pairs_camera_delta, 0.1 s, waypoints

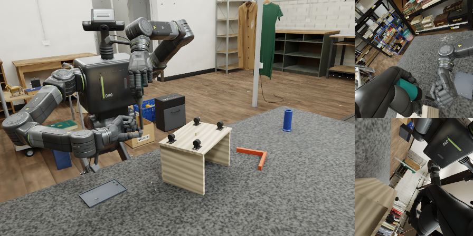R -119 47 978, 98 -4 20, -20 -37 91, 0, tips 18 40 106, 19 52 108, 7 45 63, -10 43 56, -22 42 51. L -132 -82 920, 5 93 37, -6 -37 93, 29, tips 15 -20 124, 23 -64 126, 6 -64 125, -10 -43 56, -22 -42 51. Base. Camera 600, -4 -93 -35

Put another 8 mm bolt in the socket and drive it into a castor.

R: position x=+0 y=+0 z=+1 rotation rx=-0.3 ry=-0.3 rz=+0.8 thumb thumb_x=+1 thumb_y=+14 thumb_z=-8 index index_x=+3 index_y=-14 index_z=-10 middle middle_x=+0 middle_y=+0 middle_z=+0 ring ring_x=+0 ring_y=+0 ring_z=+0 little little_x=+0 little_y=+0 little_z=+0 | L: position x=+0 y=+3 z=+1 rotation rx=+0.1 ry=+0.9 rz=+0.3 grip=-14 thumb thumb_x=+2 thumb_y=-26 thumb_z=-7 index index_x=-2 index_y=+13 index_z=-4 middle middle_x=+0 middle_y=+11 middle_z=-5 ring ring_x=+0 ring_y=+0 ring_z=+0 little little_x=+1 little_y=+0 little_z=+0 | base forward=+0 left=+0 turn_left=+0.0
